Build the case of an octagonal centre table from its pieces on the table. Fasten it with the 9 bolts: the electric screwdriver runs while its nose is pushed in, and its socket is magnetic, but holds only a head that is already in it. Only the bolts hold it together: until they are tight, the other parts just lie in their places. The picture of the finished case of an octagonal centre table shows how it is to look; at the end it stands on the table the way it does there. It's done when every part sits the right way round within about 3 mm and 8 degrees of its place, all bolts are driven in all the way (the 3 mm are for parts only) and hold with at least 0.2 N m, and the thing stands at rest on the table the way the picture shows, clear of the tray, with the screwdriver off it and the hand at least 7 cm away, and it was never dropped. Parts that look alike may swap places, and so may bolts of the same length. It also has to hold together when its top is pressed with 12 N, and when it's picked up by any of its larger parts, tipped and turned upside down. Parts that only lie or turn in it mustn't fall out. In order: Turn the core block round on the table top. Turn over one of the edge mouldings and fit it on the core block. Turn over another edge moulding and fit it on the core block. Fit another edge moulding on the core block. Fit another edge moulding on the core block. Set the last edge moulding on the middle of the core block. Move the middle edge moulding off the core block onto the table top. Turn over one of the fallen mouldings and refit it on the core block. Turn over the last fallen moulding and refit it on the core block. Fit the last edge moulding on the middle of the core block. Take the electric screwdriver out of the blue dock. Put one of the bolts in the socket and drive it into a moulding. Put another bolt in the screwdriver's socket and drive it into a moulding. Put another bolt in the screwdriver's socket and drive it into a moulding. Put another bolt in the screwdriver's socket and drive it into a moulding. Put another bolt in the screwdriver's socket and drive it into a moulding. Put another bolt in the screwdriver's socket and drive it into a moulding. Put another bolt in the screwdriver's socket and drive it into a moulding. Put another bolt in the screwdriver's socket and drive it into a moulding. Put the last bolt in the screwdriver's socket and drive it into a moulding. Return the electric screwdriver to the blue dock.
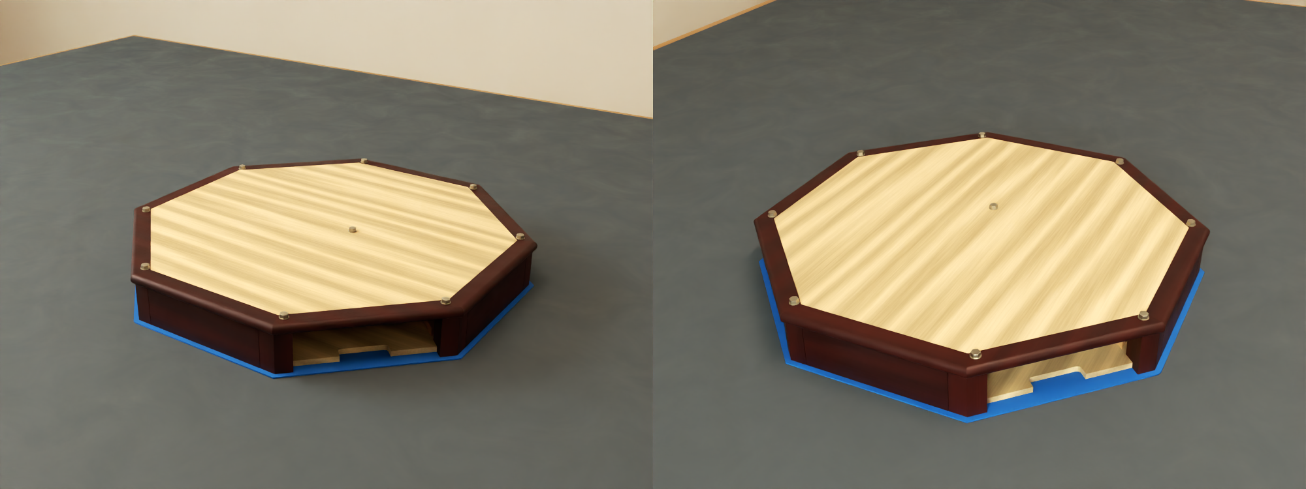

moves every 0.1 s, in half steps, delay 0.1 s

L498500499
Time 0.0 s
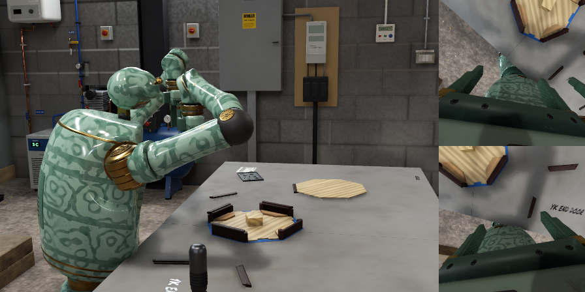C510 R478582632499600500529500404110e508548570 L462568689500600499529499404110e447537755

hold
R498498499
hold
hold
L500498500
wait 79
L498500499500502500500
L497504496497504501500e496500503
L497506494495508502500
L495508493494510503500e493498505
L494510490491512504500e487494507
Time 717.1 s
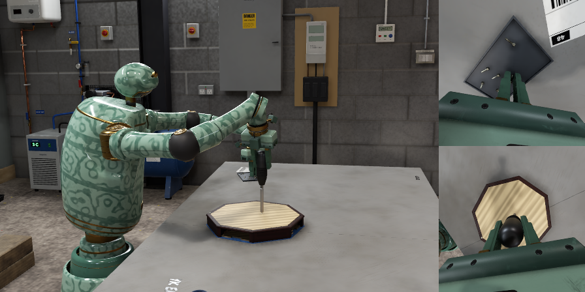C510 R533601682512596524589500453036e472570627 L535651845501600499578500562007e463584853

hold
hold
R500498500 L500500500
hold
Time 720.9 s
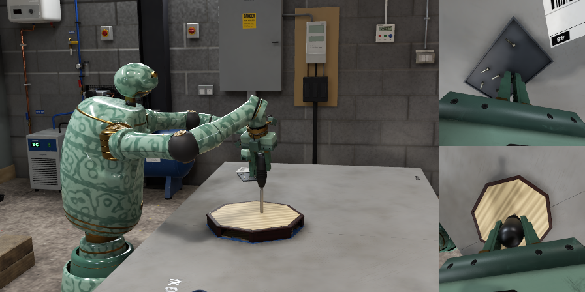C510 R533603682512596524589500454036e472571626 L535651845501600499578500562007e463584853

hold
hold
hold
hold
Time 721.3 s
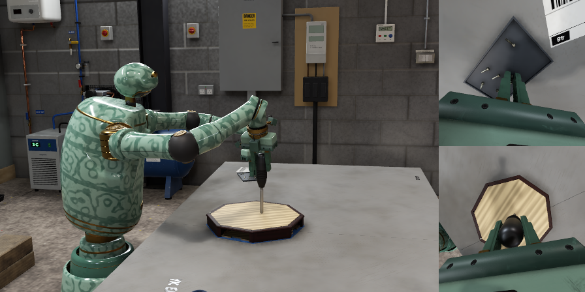C510 R533603682512596524589500454036e472571626 L535651845501600499578500562007e463584853

R501510498 L500500500500500500493
hold
hold
R501510498 L500498500
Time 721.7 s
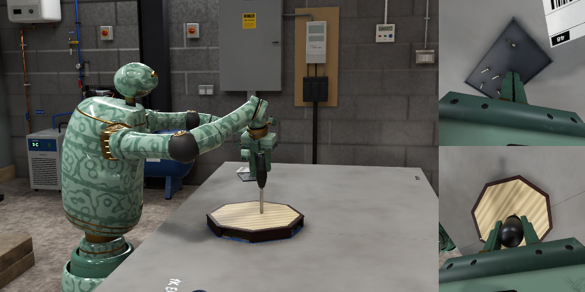C510 R533603682512596524589500454036e472572626 L535651845501600499578500562001e463584853

L501494498
R501510498 L501482498
L501470498
R500510500 L500458500
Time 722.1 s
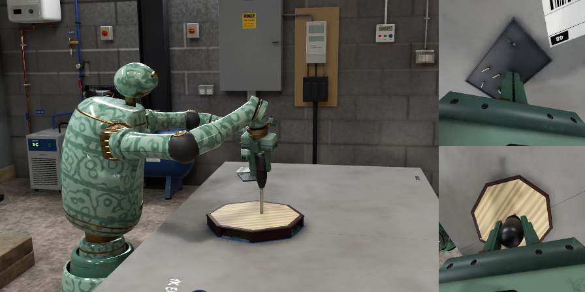C510 R533603682512596524589501454036e472572626 L535648845501600499578500562001e463583853

L500456500
R501510498 L500466500
L502478501
R501510498
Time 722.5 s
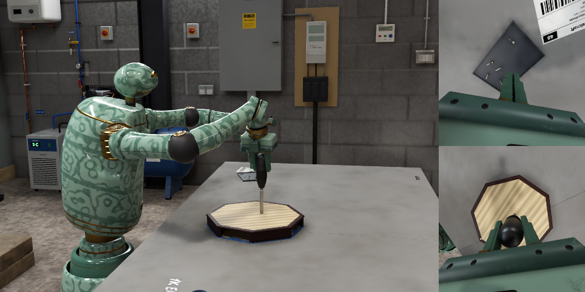C510 R533604682512596524589500454036e472572626 L534640845501600499578500562001e462579854

L500496500
hold
hold
hold
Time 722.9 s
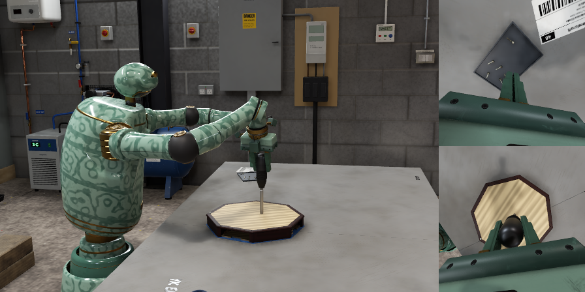C510 R533604682512596524589500454036e472572626 L535639845501600499578500562001e462579854

L501500498
hold
hold
hold
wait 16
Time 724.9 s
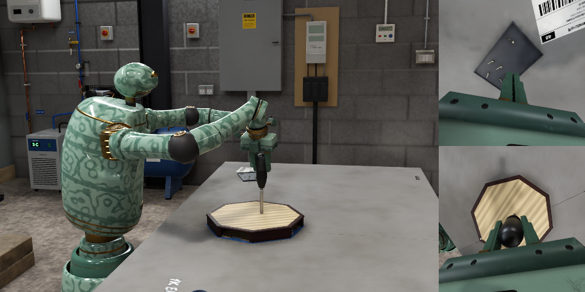C510 R533604682512596524589500454036e472572626 L535639845501600499578500562001e463579853

hold
hold
hold
hold
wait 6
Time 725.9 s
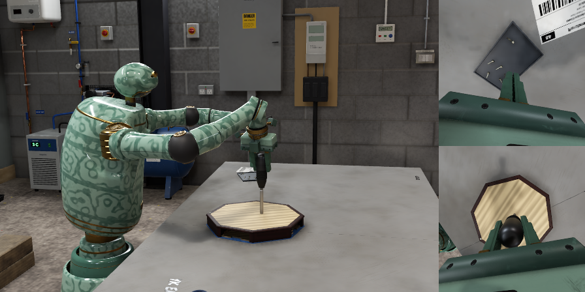C510 R533604682512596524589500454036e472572626 L535639845501600499578500562001e463579853

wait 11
R501504498
R503492499
R503480499
R502464505
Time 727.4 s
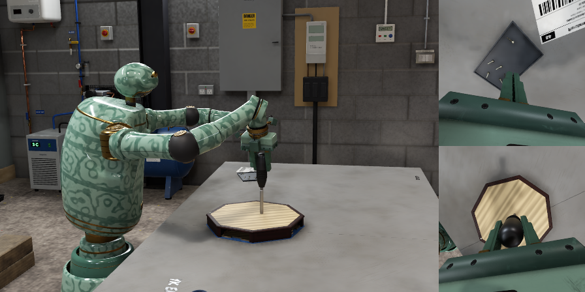C510 R534603682511597524589501454036e472571627 L535639845501600499578500562001e463579854

R499446518502500496500
R495456538505500496500
R494472558509500496500
R492494578512500495500
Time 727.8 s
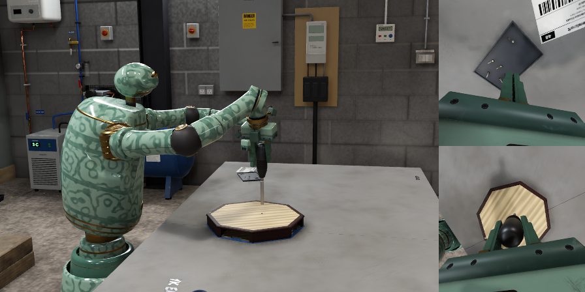C510 R534594688514596526589500453036e474567630 L535639845501600499578500562001e462579853

R491508593515500494500
R490516599517500493500
R490518599517500493500
R490518597517498493500
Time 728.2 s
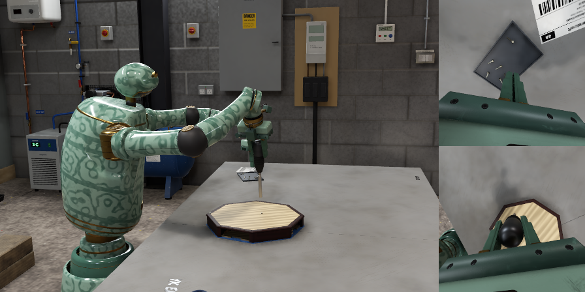C510 R532597708518592536588501453036e479571636 L535639845501600499578500562001e462579853

R490514599517498493500
R489512601517498493500
R489512601518498492500
R489514601520496493500
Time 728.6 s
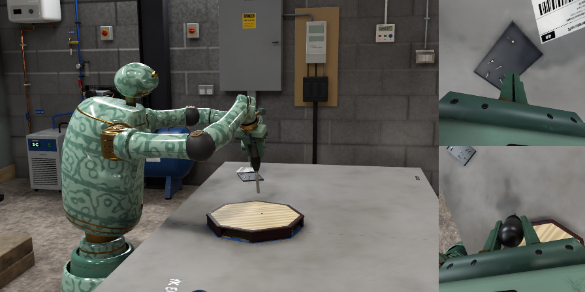C510 R530600730521586547589503455036e484576646 L535639845501600499578500562001e462579853

R490514602520496493500
R493514601521496491500
R491514600521496491500
R491514600521496491500
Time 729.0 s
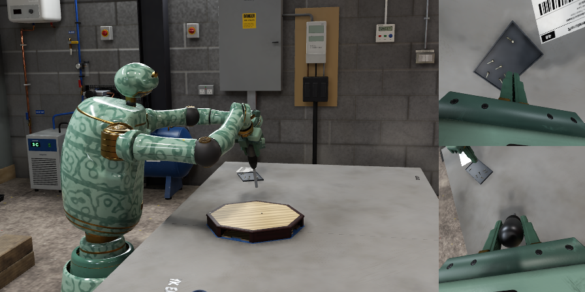C510 R528604752524576560591504458036e488584657 L535639845501600499578500562001e462579853

R492514603521496491500
R492514603523494492500
R492514603523494492500
R491512600524494493500 L498500504497508496500
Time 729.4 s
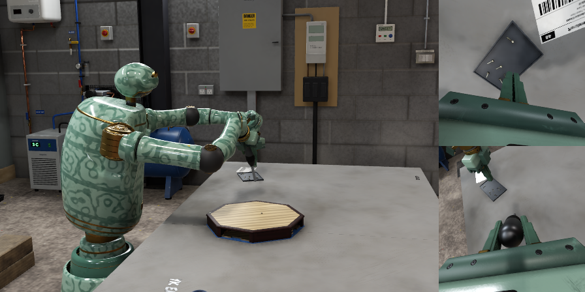C510 R527608775526565572592505462036e489593672 L535639845501600499578500562001e462579853

R492512598524494493500 L499504506492518489500
R493512596524494493500 L498510512484532482500
R490512597524494493500 L498516520478548474500
R492512591523494492500 L497518526471560470500
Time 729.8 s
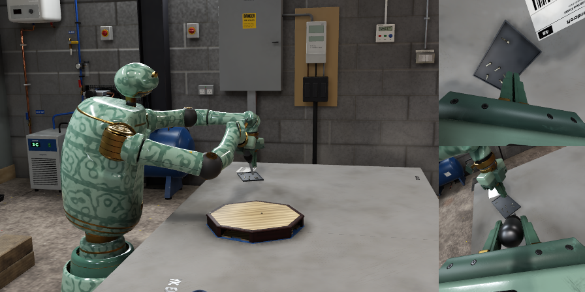C510 R525612800524548585595507469036e486602688 L535642848512598487591494542001e456583859

R491512579520494493500 L495518527463566471500
R495510556516496495500 L492512519463560476500
R495504534511498497500 L491506509470550479500
R496500516 L491496495480536487500
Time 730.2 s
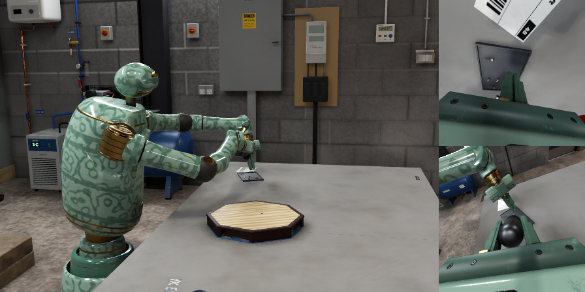C510 R524614813523537590596507473036e482606698 L534645852518588456598481502001e453589860

L490490485489520494500
L491488484496508498500
L493490487
hold
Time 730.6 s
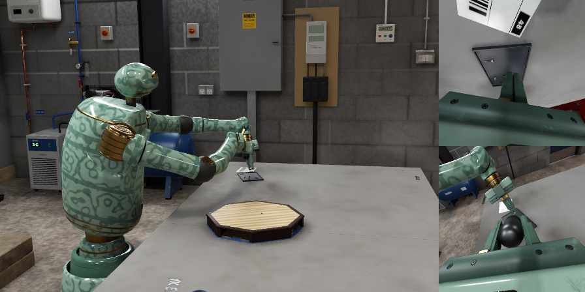C510 R524614814523536590596507473036e481606699 L532643849516585450597478494001e453590860

hold
L498498499
R498496499503500499500
hold
hold
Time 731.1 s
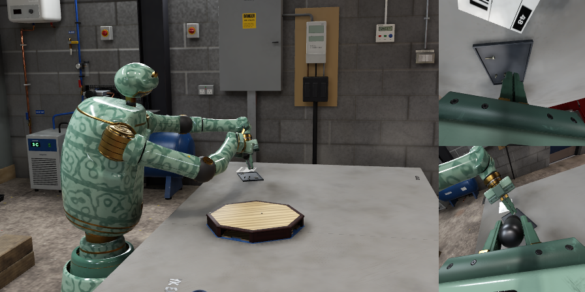C510 R524614814523536591596507473036e481606699 L532643849516585450597478494001e453590860

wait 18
L499496497
L498496495
L498496492
L497494489
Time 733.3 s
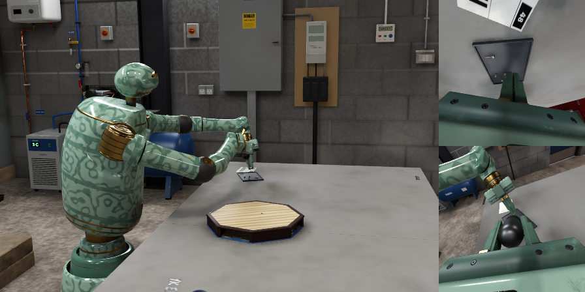C510 R524614814523536591596507473036e481606699 L532642848516585450597478494001e453590860

L496492486e495490504
L495490488
L495490493
L497492494
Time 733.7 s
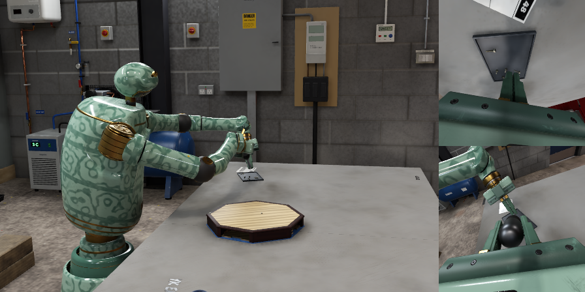C510 R524614814523536591596507473036e481606699 L531641846516585450597478494001e451588861

L498492492
L497490489498502499500
L498490487
L498490487
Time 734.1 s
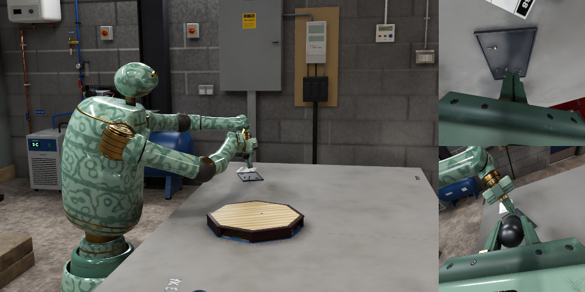C510 R524614813523536591596507473036e481606698 L531640845516586451597478494001e451588862

L498490487
hold
hold
hold
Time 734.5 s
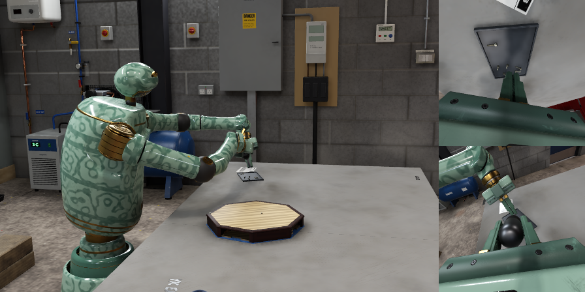C510 R524614813523536591596507473036e481606698 L531640844516585451597478494002e451588862

L498496495
L499498497
L500498500
L500500500
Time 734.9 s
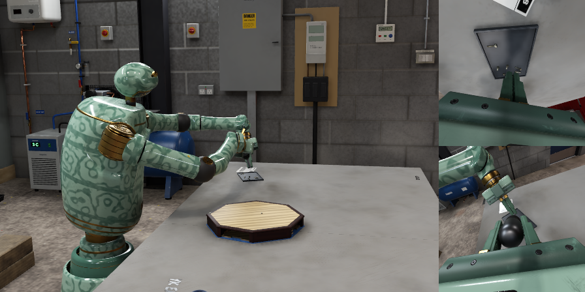C510 R524614813523536591596507473036e481606698 L531640845516585450597478494001e451588862

L500500500
hold
hold
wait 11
L499498497500500500514
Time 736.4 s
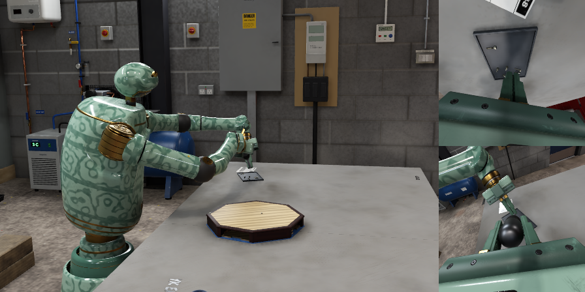C510 R524614813523536590596507473036e481606699 L531640845516585450597478494001e451588862

L499498497500500500513
hold
hold
L497496501
L497492505
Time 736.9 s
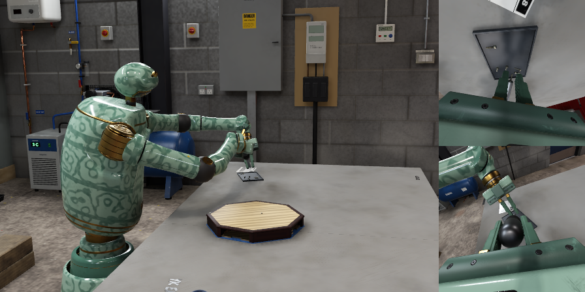C510 R524614814523536591596507473036e481606699 L531640845516585450597478494014e451588862

R499492497 L496484512500502500500
R498486492 L495476518502508501500
R496472482 L493474517504522500500
R496452470 L491478509507542499500
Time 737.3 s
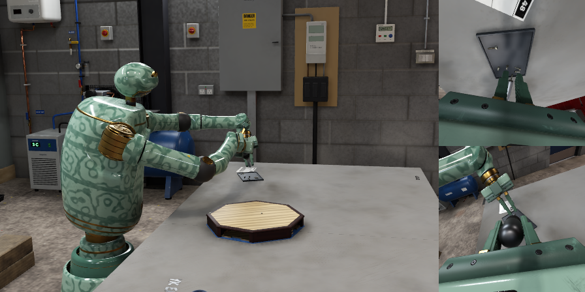C510 R524613812523536590596507473036e482605697 L530637848513586450597479489014e453586861

R492440457499500502500 L488486501512562499500
R487438445496500503500 L489494494514576499500
R483444434494498503500 L490498490515586497500
R482460424488498505500 L491500488517592493500
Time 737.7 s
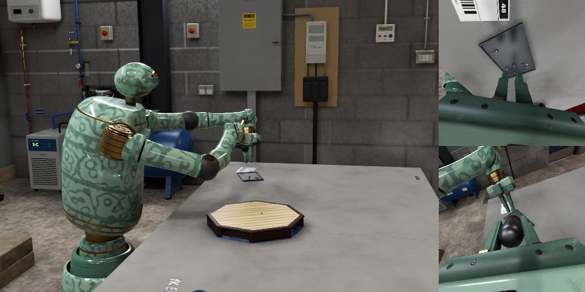C510 R522601802523538590596508472036e486600686 L529635848491590456580480443014e465584850

R480474414480498507500 L493500487516592491500
R480486407475500509500 L495500488515592490500
R478492402475500509500 L497500489511592488500
R476494401472500510500 L499500490509590487500
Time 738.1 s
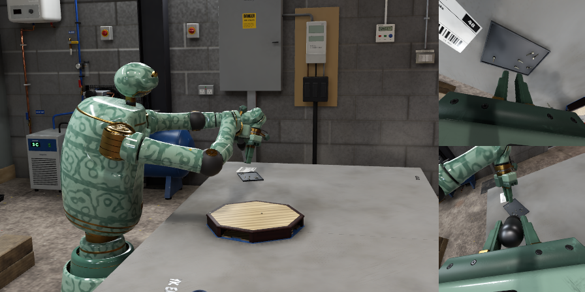C510 R518596783520553582595509471036e489592671 L527635845476595479522485404014e469584845

R477492399469502511500 L501500489506588485494
R480490398470504509500 L503498490502588483500
R480492398470504509500 L502498488500590484500
R480490398469504511500 L504498484497590485500
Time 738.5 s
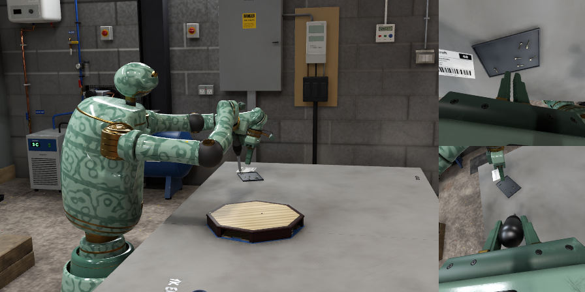C510 R514595761517571568594509468036e488580656 L528635843481598499455490411007e466588848

R480490398470506509500 L505500482492588485500
R480492398468508508500 L505500482490590485500
R478492397468508508500 L502502483491588488500
R478488397471508507500 L502506483490580490500
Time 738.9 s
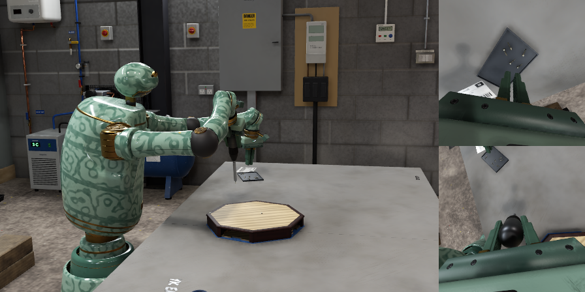C510 R509594739514586549592507461036e483568644 L529635839493600503408495461007e462594851

R482490399471508507500 L502512488490564493500
R483494406474508506500 L500520491492546493500
R486500422478506504500 L499524493495528497500
R490508442483506502500 L499520497
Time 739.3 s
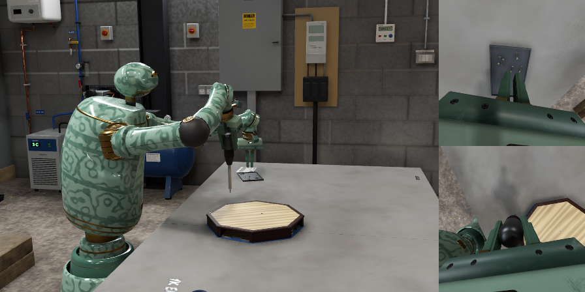C510 R506593718513595530589502455036e476561635 L530639837499600498400499504007e461599851

R493514462489504503500 L500514500
R496514482
R498510495
L498498499
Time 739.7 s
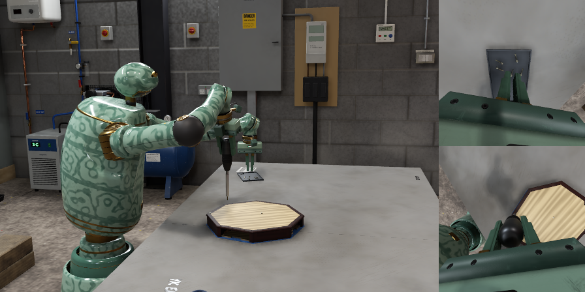C510 R505596711512597523588501453036e475561632 L530642837499600498400499506007e460600850

hold
hold
hold
hold
hold
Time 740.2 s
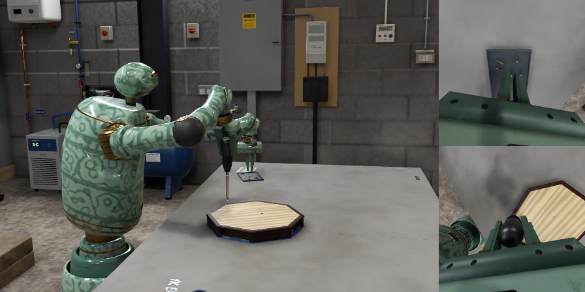C510 R505596711512597523588501453036e475561632 L530642837499600498400499506007e460600850

hold
hold
hold
hold
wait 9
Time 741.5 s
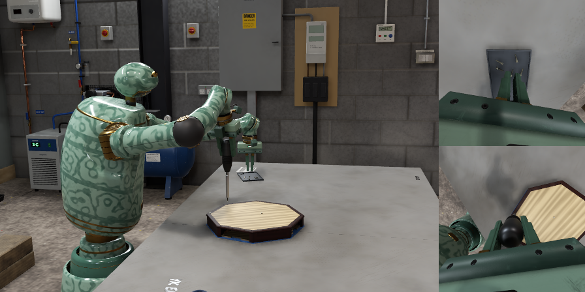C510 R505596711512597523588501453036e475561632 L530642837499600498400499506007e460600850

hold
hold
hold
hold
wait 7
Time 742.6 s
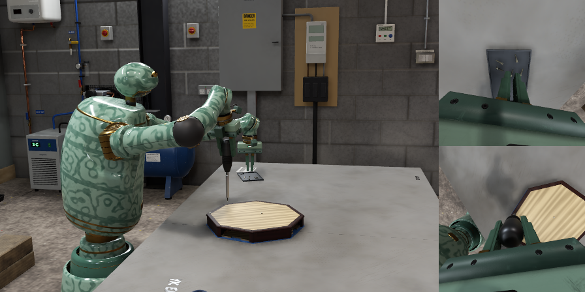C510 R505596711512597523588501453036e475561632 L530642837499600498400499506007e460600850

hold
hold
hold
hold
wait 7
